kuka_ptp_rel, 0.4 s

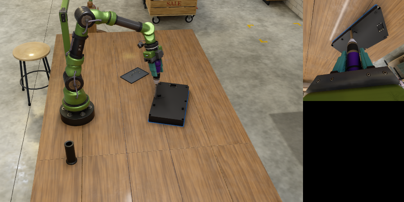R joints -11 10 4 105 -36 67 50, 406 52 961, 21 -19 -96, 71 70 1, 40. Camera 143 -1389 1902, 13 78 -61, 99 -14 3

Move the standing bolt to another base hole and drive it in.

PTP_REL {A1 -0.11, A2 -0.43, A3 0.06, A4 0.69, A5 0.03, A6 -0.25, A7 0.34}
GRIP(29.6)
